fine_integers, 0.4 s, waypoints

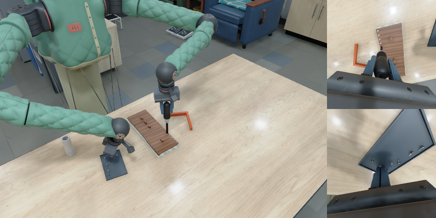R 663 -201 778, -30 -23 -93, 62 -79 0, 2. L 729 95 931, 0 0 -100, -50 -87 0, 32. Base. Camera 1422 -450 1693, -61 46 -65, 62 78 -2
66301,-20108,77789,28053,9694,-5519,164,72946,9487,93058,30325,-8139,-26,3239,0,0,0

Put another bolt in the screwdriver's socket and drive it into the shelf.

66725,-18409,80488,28405,10698,-4609,27,73846,9487,93365,30255,-8117,-803,0,1,-8,0
